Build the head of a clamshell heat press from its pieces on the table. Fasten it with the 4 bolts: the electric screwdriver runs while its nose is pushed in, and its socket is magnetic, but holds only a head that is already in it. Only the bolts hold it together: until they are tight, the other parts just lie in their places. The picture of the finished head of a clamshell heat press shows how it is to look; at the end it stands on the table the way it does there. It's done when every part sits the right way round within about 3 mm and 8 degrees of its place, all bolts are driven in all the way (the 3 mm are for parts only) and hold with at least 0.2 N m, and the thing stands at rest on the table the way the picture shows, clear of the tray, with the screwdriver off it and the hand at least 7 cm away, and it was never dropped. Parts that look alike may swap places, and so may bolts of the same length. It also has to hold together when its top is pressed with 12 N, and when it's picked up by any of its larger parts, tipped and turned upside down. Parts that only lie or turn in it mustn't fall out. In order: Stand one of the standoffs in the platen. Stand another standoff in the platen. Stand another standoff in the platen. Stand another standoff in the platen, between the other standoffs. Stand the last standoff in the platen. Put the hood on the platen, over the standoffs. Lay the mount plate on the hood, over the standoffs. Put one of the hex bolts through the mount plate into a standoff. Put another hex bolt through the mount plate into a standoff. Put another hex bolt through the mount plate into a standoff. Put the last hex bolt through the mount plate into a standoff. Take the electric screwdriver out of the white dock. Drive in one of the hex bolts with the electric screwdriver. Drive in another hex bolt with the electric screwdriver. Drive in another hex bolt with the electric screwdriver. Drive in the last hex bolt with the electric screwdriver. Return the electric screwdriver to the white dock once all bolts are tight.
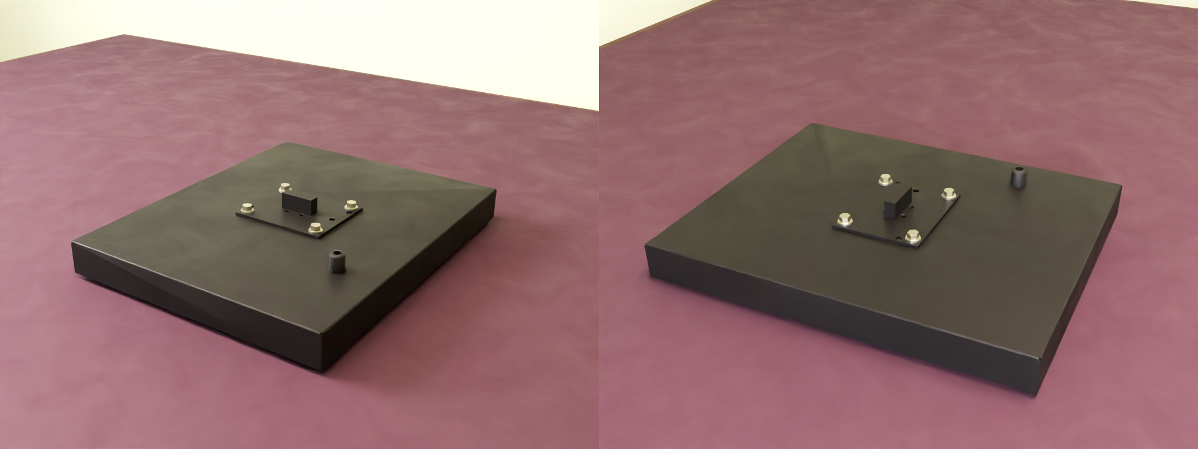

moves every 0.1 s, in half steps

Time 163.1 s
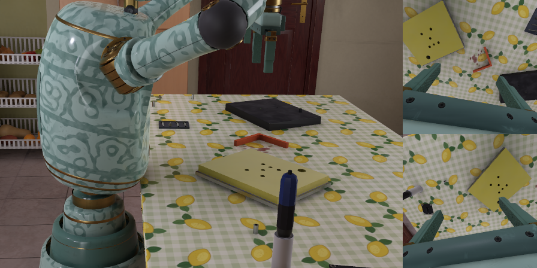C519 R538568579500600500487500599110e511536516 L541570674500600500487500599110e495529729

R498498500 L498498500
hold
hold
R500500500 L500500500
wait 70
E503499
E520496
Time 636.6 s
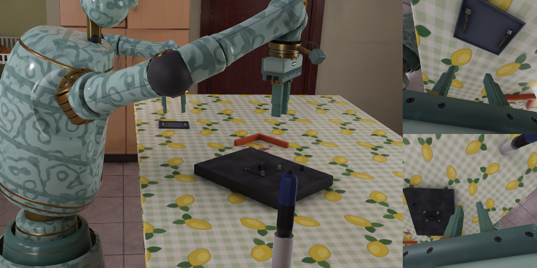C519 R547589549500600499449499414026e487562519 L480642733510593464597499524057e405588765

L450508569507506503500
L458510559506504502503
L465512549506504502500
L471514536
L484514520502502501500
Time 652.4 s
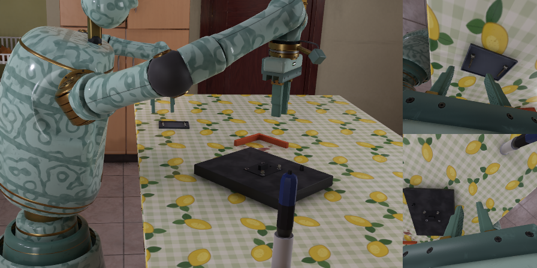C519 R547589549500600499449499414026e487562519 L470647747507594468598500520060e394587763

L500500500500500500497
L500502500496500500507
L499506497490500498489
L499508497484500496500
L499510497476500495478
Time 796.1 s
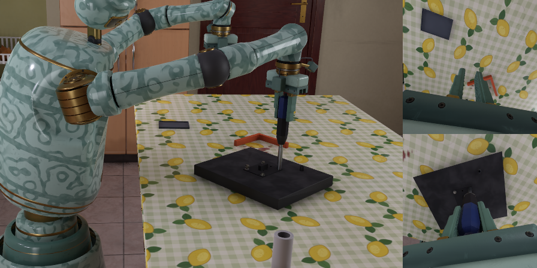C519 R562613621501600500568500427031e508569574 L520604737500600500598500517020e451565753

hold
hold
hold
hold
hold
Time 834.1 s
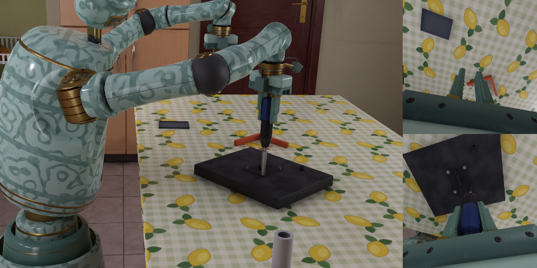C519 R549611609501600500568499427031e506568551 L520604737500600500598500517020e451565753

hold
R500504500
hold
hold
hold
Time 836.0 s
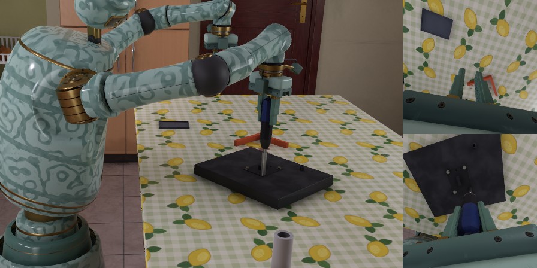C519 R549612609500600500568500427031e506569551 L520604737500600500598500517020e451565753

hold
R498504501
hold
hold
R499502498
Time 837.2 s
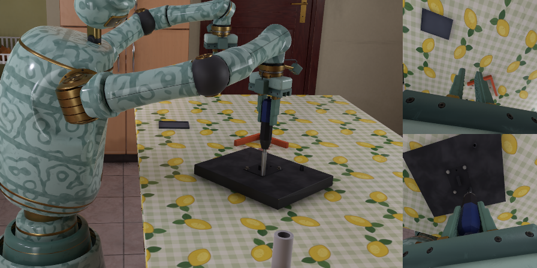C519 R549612609500600500569499427031e506569551 L520604737500600500598500517020e451565753

hold
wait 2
R500504500
hold
hold
R499506498
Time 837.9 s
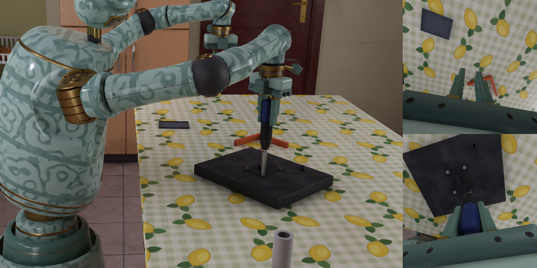C519 R549612609500600500568499427031e506569551 L520604737500600500598500517020e451565753

hold
hold
hold
hold
hold
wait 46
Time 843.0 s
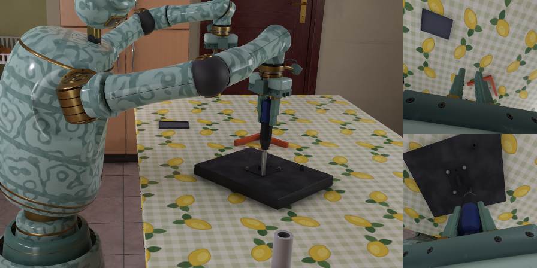C519 R549613609501600500568499427031e506569551 L520604737500600500598500517020e451565753

R500500500
R499492498
R499482498
R499470498
R498458514
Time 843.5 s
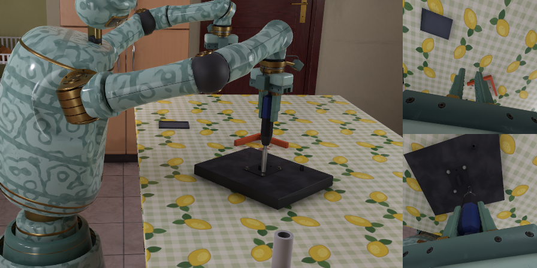C519 R549608609500600500568500427031e506567551 L520604737500600500598500517020e451565753

R498458537
R502470559
R504484576
R501498575
R500504563
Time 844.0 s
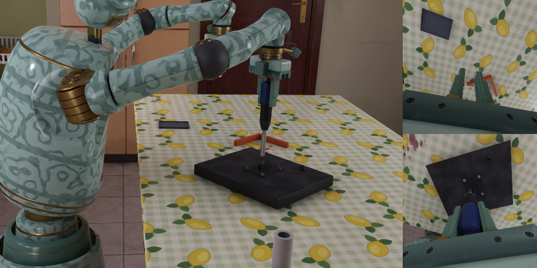C519 R550604626500600499568500427031e506563568 L520604737500600500598500517020e451565753

R501508542e504516540
R501512520 Le501496497
R501512506
L499496498500500500500
hold
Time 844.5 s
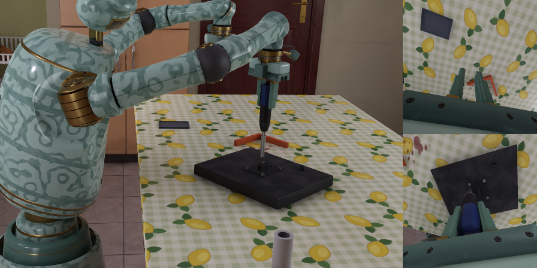C519 R550606630500600500568500427031e507566574 L520604737500600500598500518020e451564752

hold
hold
L497498499
hold
hold
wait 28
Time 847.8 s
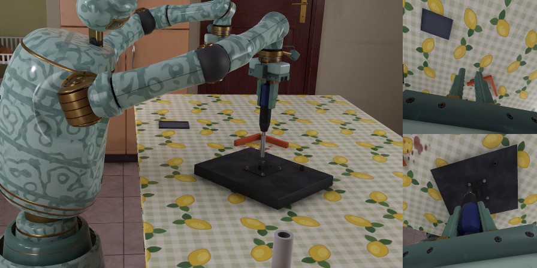C519 R550607631500600500568500427031e507566574 L520604737500600500598500518020e451564752

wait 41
R501500502
R504502504
R505502506
R505502506
R504504503
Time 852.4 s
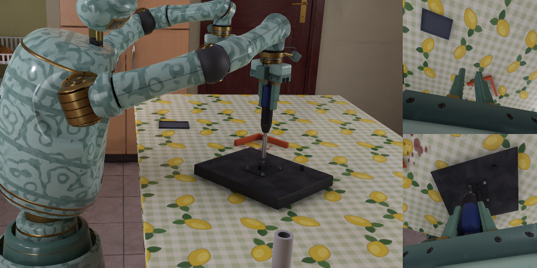C519 R552608632500600500568500427031e507567576 L520604737500600500598500518020e451564752

R500504500
R497504499
R497504499
R497504499
R498502501
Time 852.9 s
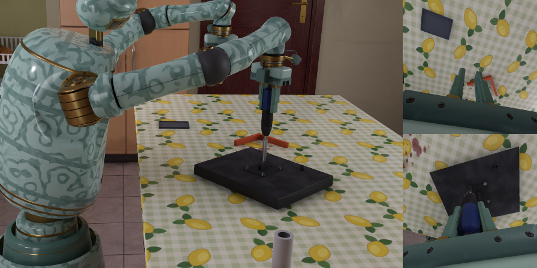C519 R552610632500600500568500427031e508568575 L520604737500600500598500518020e451564752

R498502501
R497502499
hold
R499502498
hold
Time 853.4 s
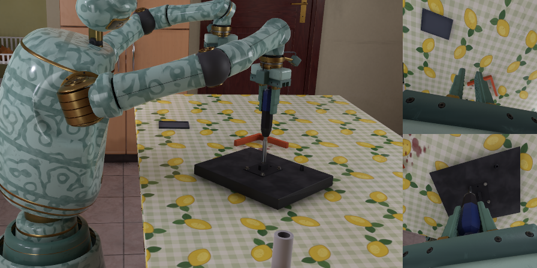C519 R552611632500600500568500427031e508569575 L520604737500600500598500518020e451564752

hold
hold
hold
R499504498
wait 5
R497504499
hold
hold
hold
hold
R499504498
R499506498
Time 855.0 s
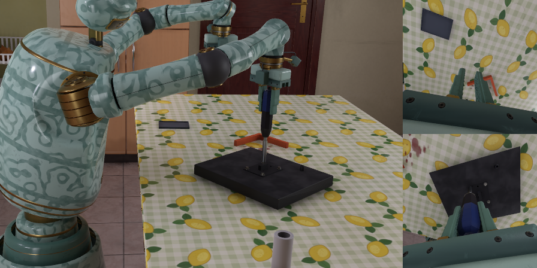C519 R552611632501600500568500427031e508569575 L520604737500600500598500518020e451564752

hold
hold
hold
hold
R499502498
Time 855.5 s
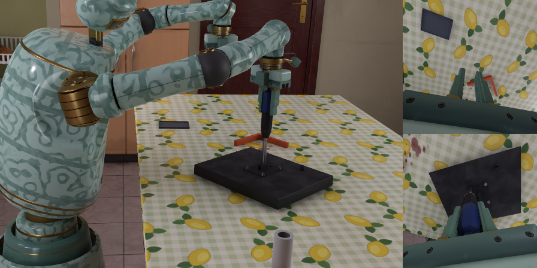C519 R552612632501600500568500427031e508569575 L520604737500600500598500518020e451564752

R499504498
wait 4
R499504498
hold
hold
hold
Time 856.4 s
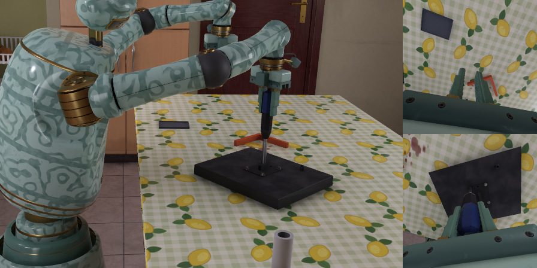C519 R552612632501600500569500427031e508570575 L520604737500600500598500518020e451564752

R500504500
hold
hold
hold
hold
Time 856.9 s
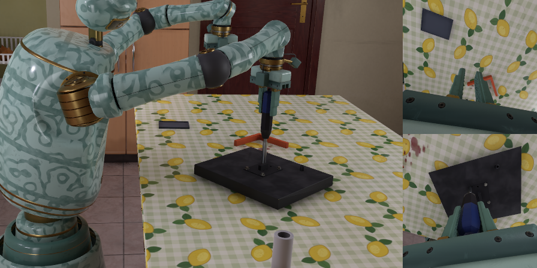C519 R552612632500600500568500427031e508570575 L520604737500600500598500518020e451564752

hold
R499504498
R499506498
hold
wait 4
R500506500
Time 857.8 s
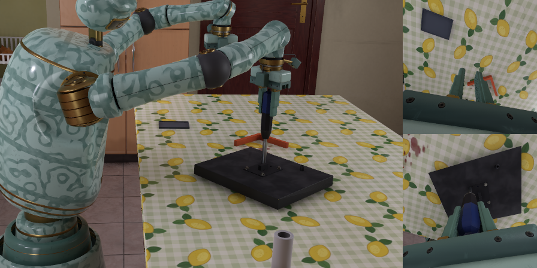C519 R552612632501600500568500427031e508570575 L520604737500600500598500518020e451564752

hold
hold
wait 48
R499500498
R499494498
R499484498
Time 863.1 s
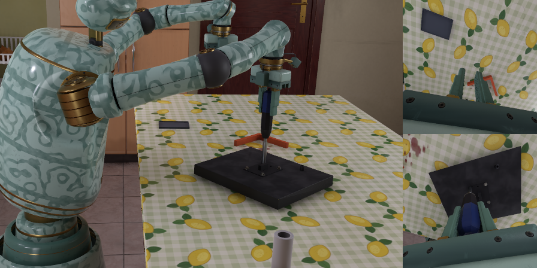C519 R552612632500600500568500427031e508569575 L520604737500600500598500518020e451564752

R499476498
R502462495
R508454485
R519464471
R531482455
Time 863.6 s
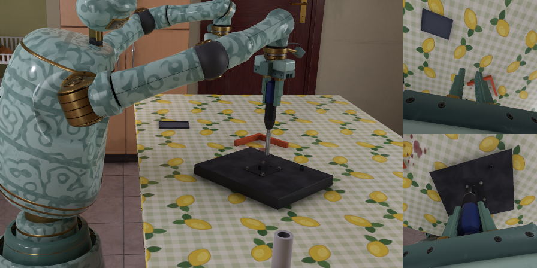C519 R554604630500600500568500427031e507564576 L520604737500600500598500518020e451564752

R532496453
R525504461
R514508475
R505512488
R501508497
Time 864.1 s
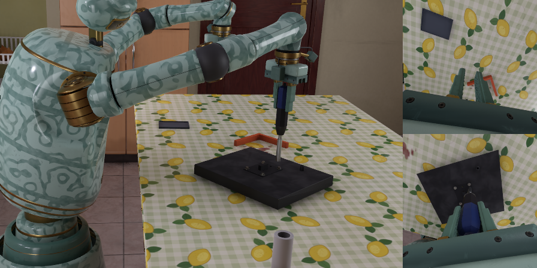C519 R561606620500600500568500427031e507566572 L520604737500600500598500518020e451564752

hold
hold
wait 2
R497498499
hold
hold
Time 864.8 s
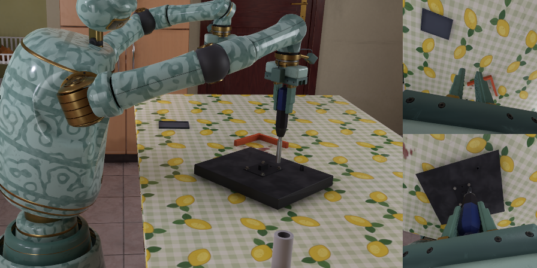C519 R561607620500600500568499427031e507566572 L520604737500600500598500518020e451564752

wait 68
R499498503
R503500505
R504502507
R504502507
R503502505
